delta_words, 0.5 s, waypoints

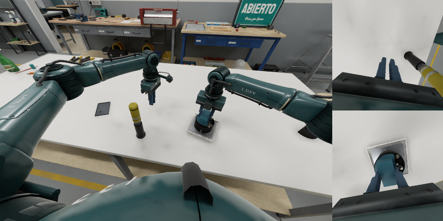R 190 428 391, 0 100 0, 88 0 -48, 36. L -71 401 461, -3 99 -12, -37 -12 -92, 11. Base. Camera 528, 0 71 70, 100 0 0

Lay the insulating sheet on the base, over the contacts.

R down 5 close 9 L right 0 tipaway 0
